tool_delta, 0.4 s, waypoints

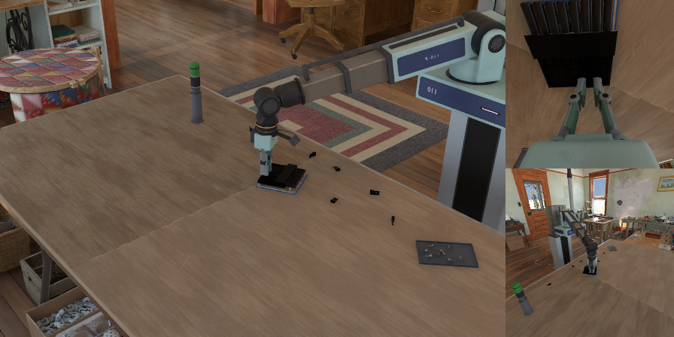R 33 995 1705, -1 100 0, -37 0 -93, 12. Base. Camera 1040, 0 50 86, 100 1 0

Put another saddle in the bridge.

R499499505499501500497
